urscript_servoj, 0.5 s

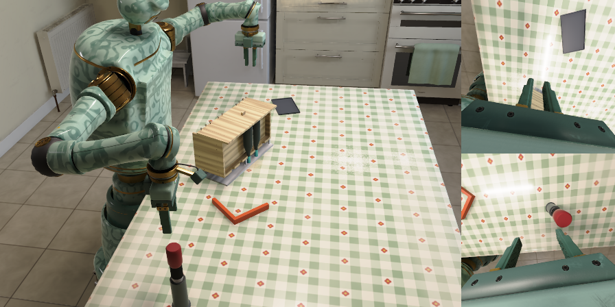R joints 133 98 -108 100 -140 133 -55, 357 -571 999, 0 1 -100, 14 -99 -1, 70. L joints 96 79 -71 121 144 -129 -6, 398 375 1013, 0 0 -100, 100 -9 0, 20. Torso joints 271. Base. Camera 694 -1385 1723, -18 82 -54, 98 19 -4
servoj([2.3202, 1.7053, -1.8826, 1.7405, -2.4506, 2.3194, -0.9515]) # right
rq_move(94) # right
servoj([1.6780, 1.3804, -1.2412, 2.1076, 2.5081, -2.2566, -0.1091]) # left
rq_move(209) # left
set_torso([0.271])
set_base([0.000, 0.000, 0.0000])

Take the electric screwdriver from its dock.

servoj([2.2849, 1.6010, -1.9074, 1.4370, -2.3936, 2.2033, -0.5783]) # right
servoj([1.6783, 1.3800, -1.2415, 2.1073, 2.5088, -2.2575, -0.1084]) # left
set_base([0.000, 0.000, 0.0001])
